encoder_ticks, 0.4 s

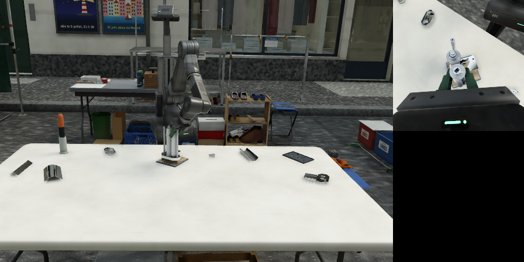R joints -4 50 75 -16 88 158, 527 -92 923, -50 -30 -81, -52 86 0, 29. Torso joints 445. Base. Camera 2263 -448 1518, -92 25 -31, 26 97 2
2004,2620,2899,1870,3044,3845,29,445,0,0,2048

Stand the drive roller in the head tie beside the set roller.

2004,2624,2898,1869,3042,3845,0,445,0,0,2048
